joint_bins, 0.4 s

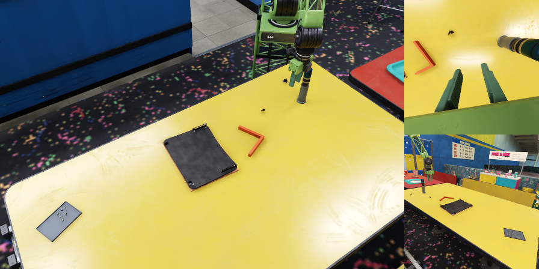R joints -7 31 122 -10 27 142, 701 56 952, 2 -8 -100, -81 58 -6, 40. Torso joints 630. Base. Camera 1994 -110 1971, -66 -14 -73, -17 98 -3

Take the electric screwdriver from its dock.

119 104 145 141 124 111 157 128 128 128 128
